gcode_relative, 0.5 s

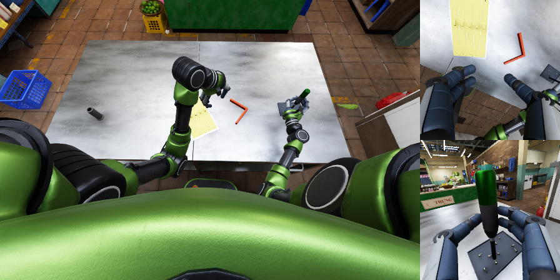R 613 -460 903, 88 -48 0, -48 -88 0, 23, tips 0 -21 144, 12 19 145, -12 20 145. L 481 1 1050, 17 -7 -98, 50 -86 15, 50, tips 0 34 145, 12 -33 147, -12 -33 147. Base. Camera 89 2 1577, 36 2 -93, 6 -100 0

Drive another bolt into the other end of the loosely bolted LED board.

T1 G91 G1 X-0.5 Y-1.1 Z-4.6 A0.0 B0.0 C0.0 S8.6
